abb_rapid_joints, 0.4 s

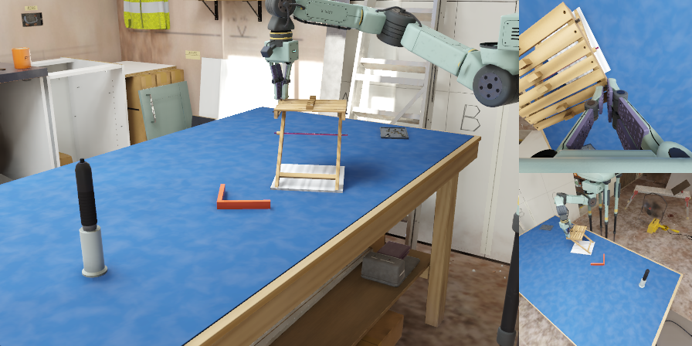R joints 19 110 -86 73 -72 101 -33, 778 189 227, -1 -3 -100, 100 -2 -1, 5. Torso joints 616. Base. Camera -122 1554 529, 56 -77 -32, -81 -58 -1
MoveAbsJ [19.3,110.0,-85.5,72.9,-72.3,101.4,-32.7], vmax, fine, tool0;
g_MoveTo 4.7;
Set_torso [616.4];
Set_base [0.0,0.0,0.0];

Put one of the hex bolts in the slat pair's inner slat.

MoveAbsJ [20.0,111.7,-87.9,73.6,-68.6,99.0,2.8], vmax, fine, tool0;
g_MoveTo 0.0;
Set_base [0.1,0.1,0.0];
